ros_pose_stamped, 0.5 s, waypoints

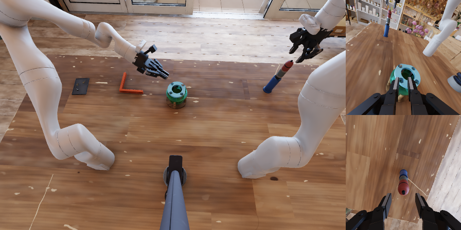R 501 -502 267, 0 0 -100, 97 26 0, 50. L 452 80 157, -29 -85 -43, -93 15 34, 18. Camera -97 3 806, 45 2 -89, 5 -100 0
right_pose: {position: {x: 0.5011, y: -0.5019, z: 0.2668}, orientation: {x: -0.608, y: -0.794, z: 0.000, w: 0.000}}
right_gripper: {position: 0.0500}
left_pose: {position: {x: 0.4521, y: 0.0802, z: 0.1565}, orientation: {x: 0.615, y: -0.581, z: 0.221, w: 0.486}}
left_gripper: {position: 0.0177}

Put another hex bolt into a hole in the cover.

right_pose: {position: {x: 0.5012, y: -0.5019, z: 0.2668}, orientation: {x: -0.602, y: -0.799, z: -0.001, w: 0.000}}
left_pose: {position: {x: 0.4551, y: 0.1470, z: 0.1434}, orientation: {x: 0.799, y: -0.383, z: 0.062, w: 0.460}}
left_gripper: {position: 0.0178}
